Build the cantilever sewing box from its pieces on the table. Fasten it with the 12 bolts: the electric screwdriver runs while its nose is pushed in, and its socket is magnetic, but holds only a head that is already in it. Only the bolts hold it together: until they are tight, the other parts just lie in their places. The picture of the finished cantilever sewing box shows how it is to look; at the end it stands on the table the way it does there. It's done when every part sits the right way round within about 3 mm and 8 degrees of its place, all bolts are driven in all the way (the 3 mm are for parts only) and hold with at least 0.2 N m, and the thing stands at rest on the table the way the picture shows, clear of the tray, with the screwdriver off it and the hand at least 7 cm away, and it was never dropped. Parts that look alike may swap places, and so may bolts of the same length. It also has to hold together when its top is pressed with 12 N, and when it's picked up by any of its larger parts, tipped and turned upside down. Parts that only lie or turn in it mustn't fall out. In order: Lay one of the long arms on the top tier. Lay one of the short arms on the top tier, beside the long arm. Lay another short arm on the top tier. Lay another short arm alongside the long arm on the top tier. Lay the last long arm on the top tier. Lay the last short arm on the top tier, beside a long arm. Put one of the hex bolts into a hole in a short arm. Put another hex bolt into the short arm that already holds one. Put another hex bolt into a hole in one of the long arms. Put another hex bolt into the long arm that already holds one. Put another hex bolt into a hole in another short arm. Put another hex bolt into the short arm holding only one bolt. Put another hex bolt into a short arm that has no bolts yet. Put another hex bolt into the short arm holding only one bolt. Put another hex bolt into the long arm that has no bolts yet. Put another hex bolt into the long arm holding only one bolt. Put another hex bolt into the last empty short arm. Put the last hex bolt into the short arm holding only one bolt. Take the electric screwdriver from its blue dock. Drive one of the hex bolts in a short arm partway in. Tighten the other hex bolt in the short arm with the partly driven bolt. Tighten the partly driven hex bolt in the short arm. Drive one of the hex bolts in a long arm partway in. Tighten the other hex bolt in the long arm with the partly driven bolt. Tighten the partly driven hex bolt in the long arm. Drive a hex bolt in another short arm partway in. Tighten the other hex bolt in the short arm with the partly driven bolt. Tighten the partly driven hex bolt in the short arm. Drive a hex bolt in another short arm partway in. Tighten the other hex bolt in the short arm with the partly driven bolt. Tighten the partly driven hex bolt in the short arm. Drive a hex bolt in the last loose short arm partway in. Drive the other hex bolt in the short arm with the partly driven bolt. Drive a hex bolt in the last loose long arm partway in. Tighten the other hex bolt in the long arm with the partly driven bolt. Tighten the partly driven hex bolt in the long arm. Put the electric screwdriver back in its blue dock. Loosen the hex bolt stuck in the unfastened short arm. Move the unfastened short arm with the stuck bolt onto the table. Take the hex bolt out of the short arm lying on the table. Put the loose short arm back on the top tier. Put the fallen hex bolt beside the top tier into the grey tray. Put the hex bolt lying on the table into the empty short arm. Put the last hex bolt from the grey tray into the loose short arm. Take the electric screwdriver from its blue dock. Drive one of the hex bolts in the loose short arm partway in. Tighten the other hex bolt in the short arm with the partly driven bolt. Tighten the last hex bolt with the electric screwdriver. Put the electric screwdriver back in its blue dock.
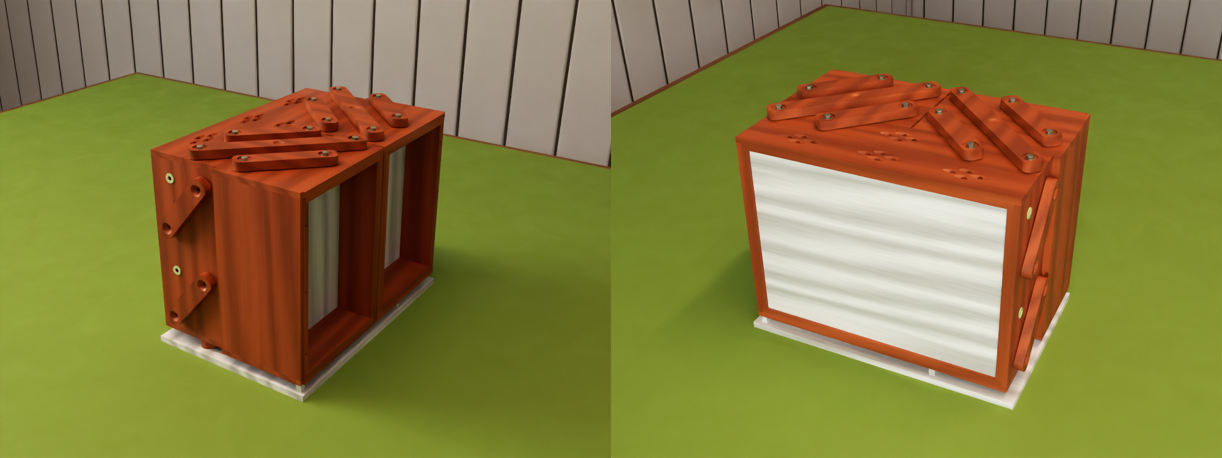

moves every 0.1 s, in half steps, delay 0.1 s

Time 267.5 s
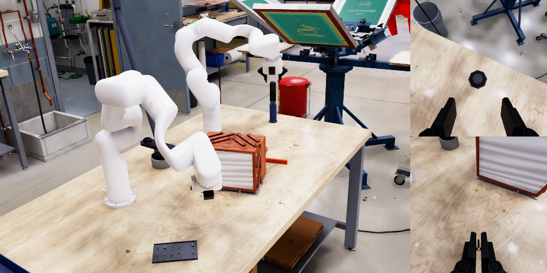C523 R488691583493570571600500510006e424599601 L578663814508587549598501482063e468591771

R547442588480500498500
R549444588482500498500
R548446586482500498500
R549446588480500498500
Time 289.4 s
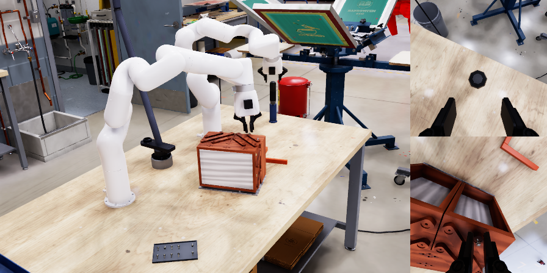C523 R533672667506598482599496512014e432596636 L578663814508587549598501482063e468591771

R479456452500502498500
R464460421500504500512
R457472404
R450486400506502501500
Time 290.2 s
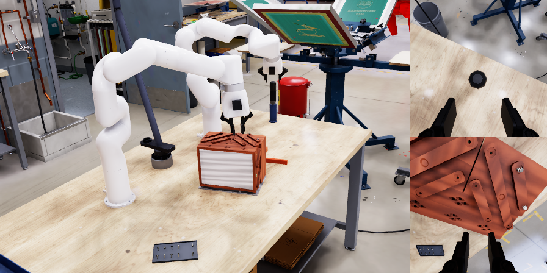C523 R519663638505599489600496509026e410588633 L578663814508587549598501482063e468591771

R453536404530502503500
R455540404532502503500
R455544404534502503500
R453546410534502503500
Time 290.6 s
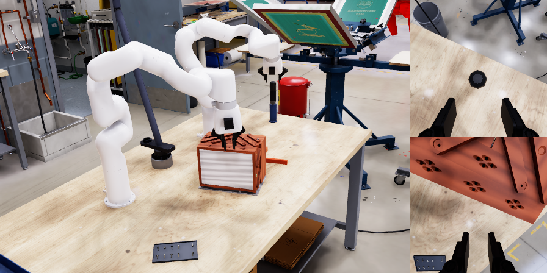C523 R509670619503600509600496507026e404587631 L578663814508587549598501482063e468591771

R453550410534502503500
R455550408534502503500
R455550410535502505500
R455550410537502505500
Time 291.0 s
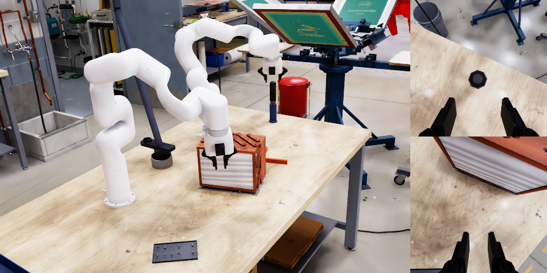C523 R500680600501594533600497505026e408588625 L578663814508587549598501482063e468591771

R455550412536502503500
R455552410536502503500
R458550414536502503500
R456554414536502503500
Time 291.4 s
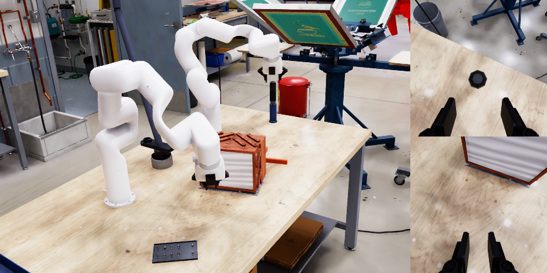C523 R491690582500583555600498503026e419593612 L578663814508587549598501482063e468591771

R455556412536502503500
R458558414536502501500
R458560414536502501500
R458562416534502503500
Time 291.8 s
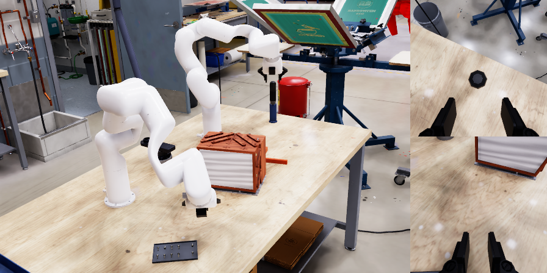C523 R482701564500567575600499502026e428607592 L578663814508587550598501482063e468591771

R465562425532502503500
R473560444526502501500
R483552466516502500500
R495534488
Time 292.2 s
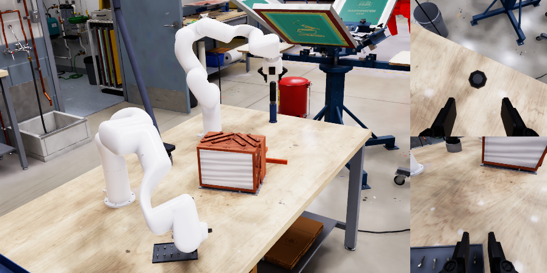C523 R474713549500549587600500500026e430632573 L578663814508586550598501482063e468591771

R502516500
hold
hold
R502498500
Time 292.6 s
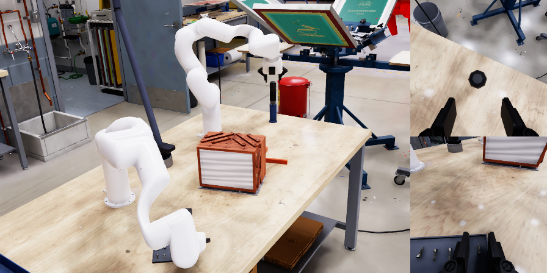C523 R473718547501546589600500499026e430637570 L578663814508587549598501482063e468591771

hold
hold
hold
hold
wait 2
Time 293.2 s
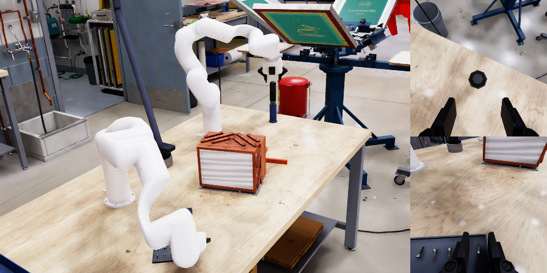C523 R473718547500547588600500500026e430637570 L578663814508587549598501482063e468591771

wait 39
R500500500500502500484
R500502500500510500500
R498502500500520500500
R498502498500528500500
R500502498500528500500
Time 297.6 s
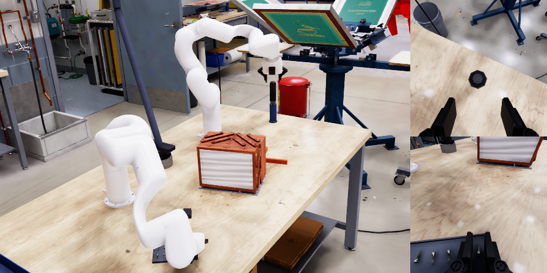C523 R473718547509547588600500490011e428635570 L578663814508587549598501482063e468591771

R500504496500528500500
R500504496500528500500
R498504496500528500500
R500504498500528498500
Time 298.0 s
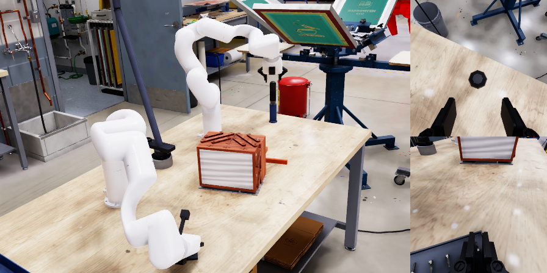C523 R473719546526546585596500471010e425629571 L578663814508587549598501482063e468591771

R498506498500528500500
R500508498500524500500
R502508498500516500500
R498508498
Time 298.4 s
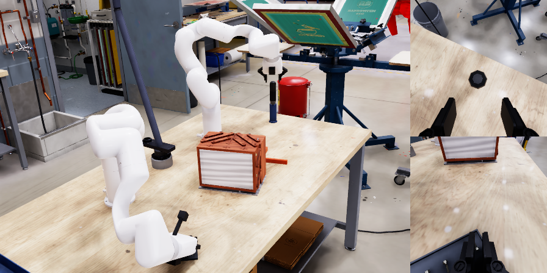C523 R473720546540546579589500455010e422624573 L578663814508587549598501482063e468591771

hold
R500504500
R500504500
R500506500
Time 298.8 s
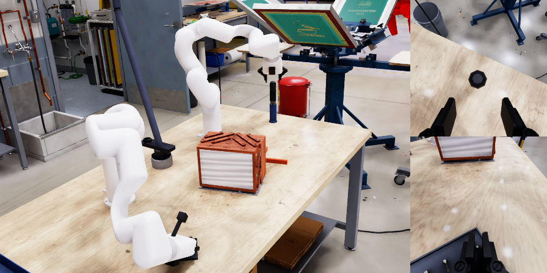C523 R473721545541546578589500453010e421624573 L578663814508587549598501482063e468591771

R500500500
hold
hold
R500500500
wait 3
R498500502
R496502502
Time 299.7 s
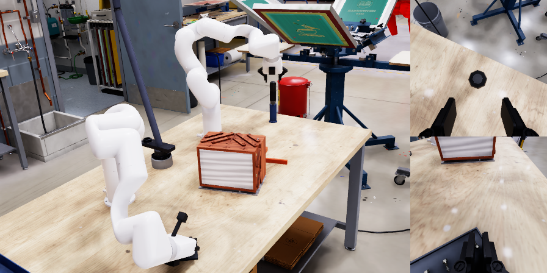C523 R473721545541546579589500453010e421624573 L578663814508587549598501482063e468591771

R494502503
R494502503
R494500505
R494500505
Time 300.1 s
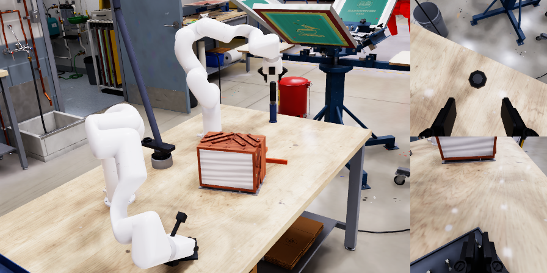C523 R472722546541546578589500453010e421623573 L578663814508587549598501482063e468591771

R496502502
hold
R500502500
R500502500
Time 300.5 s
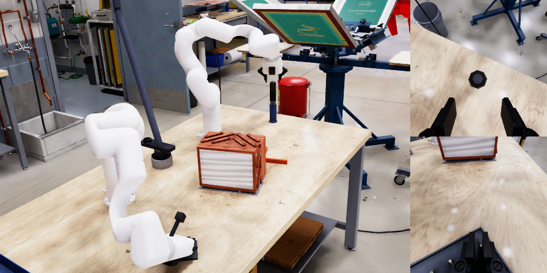C523 R471722547541546578588500453010e421623573 L578663814508587549598501482063e468591771

R502502500
R504502500500500500490
hold
hold
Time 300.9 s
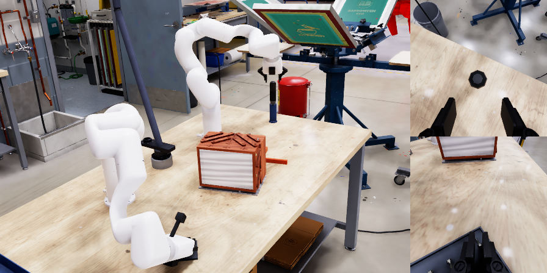C523 R472722546541546578588500453010e421623573 L578663814508587549598501482063e468591771

hold
hold
hold
R500502500
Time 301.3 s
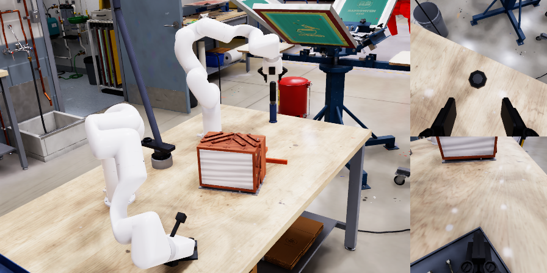C523 R472722546541546578589500453000e421623573 L578663814508587549598501482063e468591771

hold
hold
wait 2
Re450500481
hold
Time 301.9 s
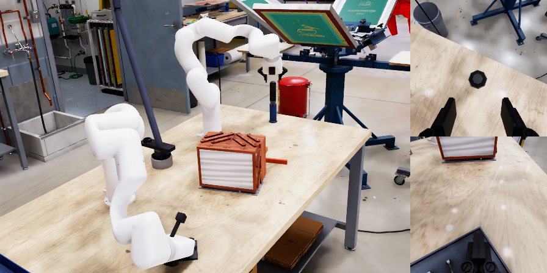C523 R472722546541546579589500453000e421623573 L578663814508587549598501482063e468591771

R498502498500502500514
R502500500500500500511 L500500500
R498496498500502500520
R502488498
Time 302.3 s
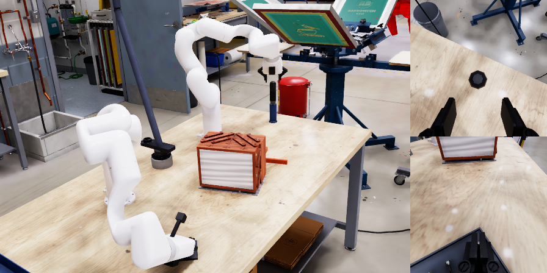C523 R472722547541546579589500454009e414623570 L578663814508587549598501482063e468591771

R502478502
R506472499
R500478500
R498488500
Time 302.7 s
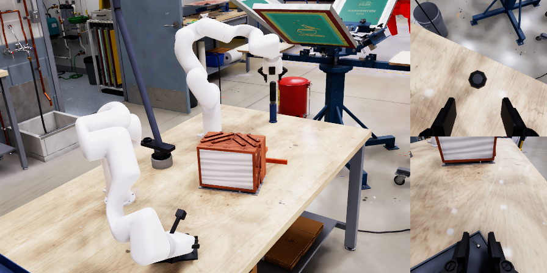C523 R472719547542546578588500453026e414621572 L578663814508587549598501482063e468591771

hold
R500500500
hold
hold
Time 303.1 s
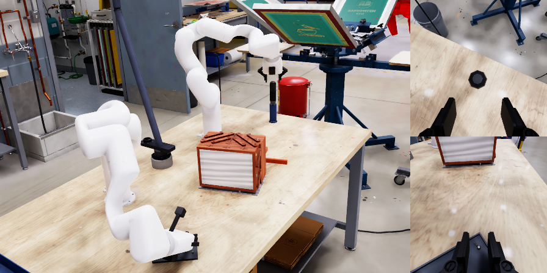C523 R472717547542546578588500453026e414620572 L578662814508587549598501482063e468591771

hold
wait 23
R500498500500496500500
R500498500500490500500
R502496502500482500500
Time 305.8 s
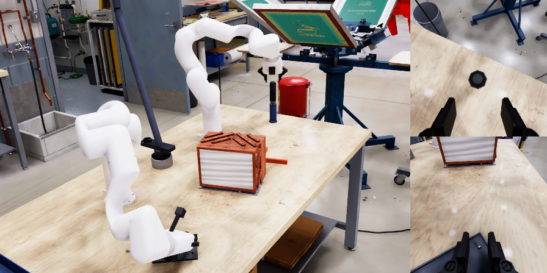C523 R472717546541546579589500454026e414620572 L578663814508587549598501482063e468591771

R502496504502472500500
R504496504500466500500
R504498504500464500500
R505498506500462500500
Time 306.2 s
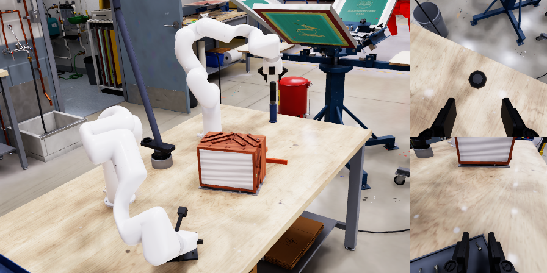C523 R472716547525546585596500473026e417625570 L578663814508587549598501482063e468591771

R500502504500462502500
R502502504500462500500
R502502504500464500500
R505504506500464500500
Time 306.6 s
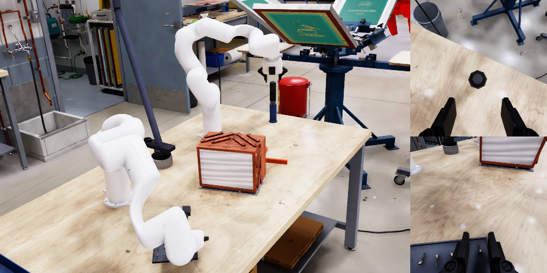C523 R472716548502546589600500498026e423634568 L578663814508587550598501482063e468591771

R504504504500464502500
R500506502500468502500
R500506502500474500500
R502504502500484500500
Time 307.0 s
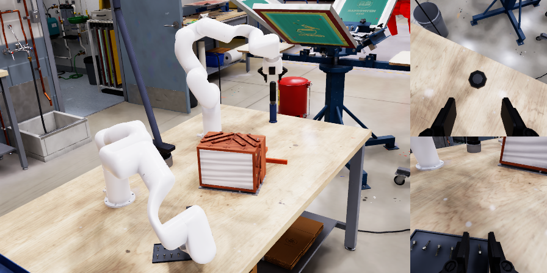C523 R473717548481547586598500521026e429643568 L578663814508587550598501482063e468591771

R502502502502492500500
hold
hold
hold
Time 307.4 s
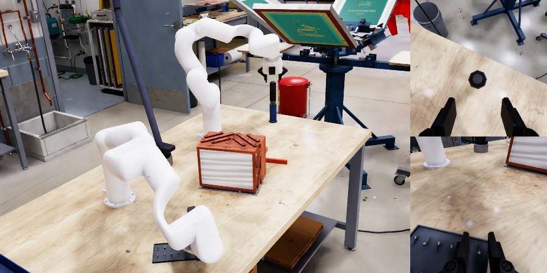C523 R473718549476546586596500527026e432647568 L578663814508587549598501482063e468591771

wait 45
R500500500500500500485
R500504498500508500500
R500508498500516500500
R498512496498520500500
R502510500500518500500
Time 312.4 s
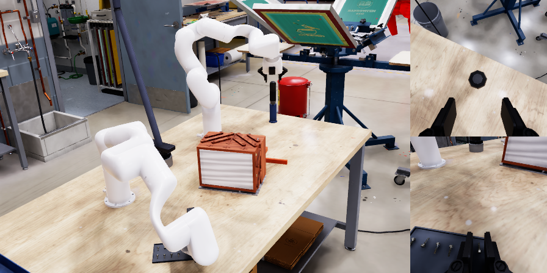C523 R473719548482546587598500520011e430645568 L578662814508587549598501482063e468591771

R500510500500512500500
R498510500500506500500
R500506500
R500504498
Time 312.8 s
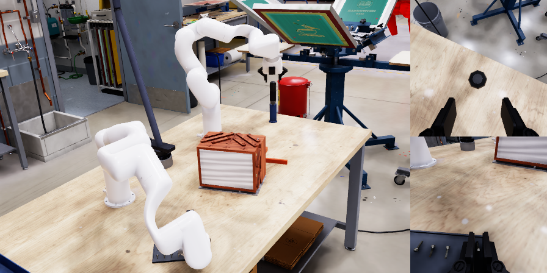C523 R473721549489546588599500513011e428643567 L578663814508587549598501482063e468591771

R500506500500502500500
hold
R500498500500500500500
hold
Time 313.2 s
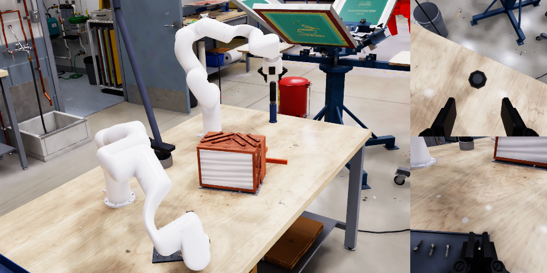C523 R473722548489546588599500512010e428643567 L578663814508587549598501482063e468591771

hold
hold
hold
hold
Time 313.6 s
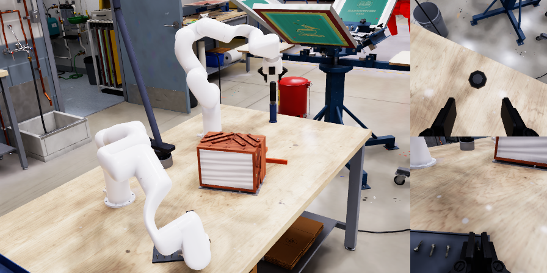C523 R473721548489546588599500513010e428643567 L578663814508587549598501482063e468591771

R500500500
R498502500
R494504499
R494504499
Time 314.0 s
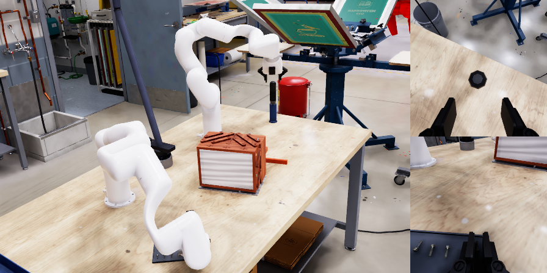C523 R473721548489546588599500513011e428643567 L578663814508587549598501482063e468591771

R492504499
R492502501
R494500501
R496500500
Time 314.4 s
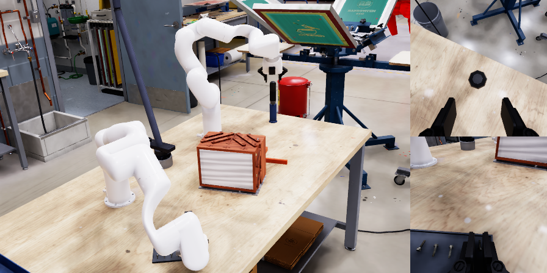C523 R472722548489546588599500512011e427643567 L578663814508587549598501482063e468591771

R496500498
R496500498
R498502500
hold
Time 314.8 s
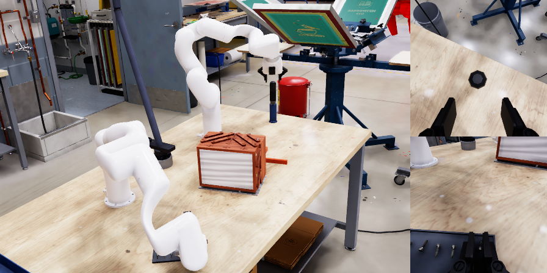C523 R471722548489546588599500512011e427642567 L578663814508587549598501482063e468591771

R500502500
R502502500
R504502502500500500489
hold
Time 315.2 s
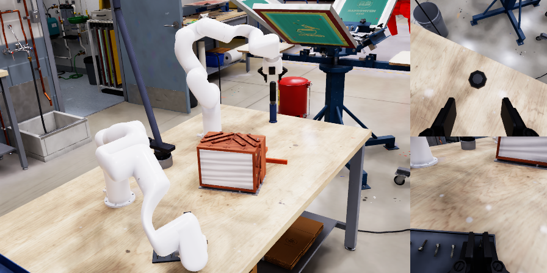C523 R471722548489546588599500512011e427642567 L578662814508587549598501482063e468591771

hold
hold
hold
R500502500
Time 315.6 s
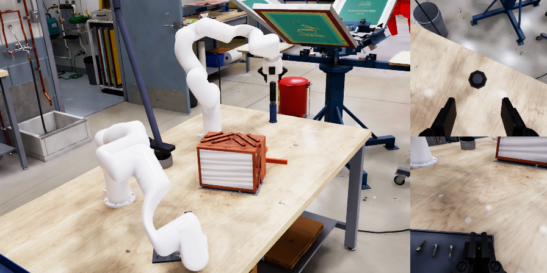C523 R472722548489546588599500512006e427642567 L578663814508587549598501482063e468591771

hold
hold
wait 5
Re468510483
hold
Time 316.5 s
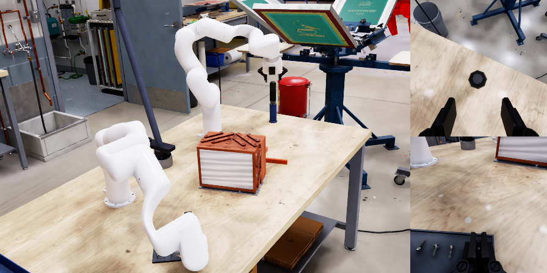C523 R472722548489546588599500513006e427643567 L578663814508587549598501482063e468591771

hold
L500500500
hold
hold
hold
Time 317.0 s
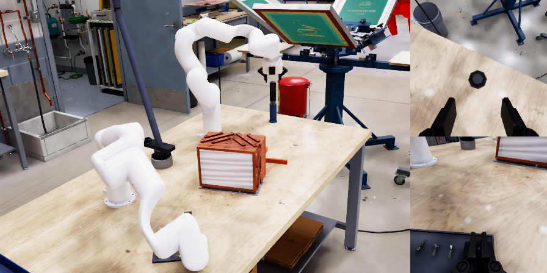C523 R472722548489546588599500512006e423643565 L578662814508587549598501482063e468591771

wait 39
R500496500
R500490500
R502478504498500500500
R507466507496500500500
R518448524488502497500
